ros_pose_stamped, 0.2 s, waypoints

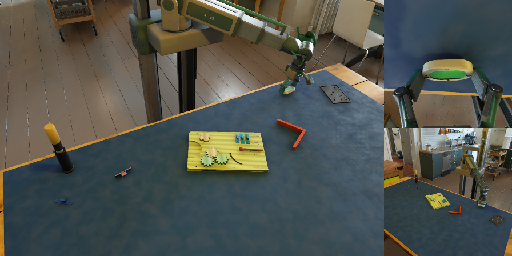R 445 432 29, -16 -2 -99, 15 -99 0, 78. Base. Camera 1321 -543 872, -66 32 -67, 44 90 0
pose: {position: {x: 0.4448, y: 0.4315, z: 0.0289}, orientation: {x: 0.994, y: 0.073, z: -0.083, w: 0.006}}
gripper: {position: 0.0779}
base: {forward: 0.0000, left: 0.0000, turn_left: 0.000}

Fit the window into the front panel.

pose: {position: {x: 0.4440, y: 0.4310, z: 0.0318}, orientation: {x: 0.994, y: 0.073, z: 0.086, w: -0.006}}
gripper: {position: 0.0732}
base: {forward: 0.0000, left: 0.0007, turn_left: 0.000}
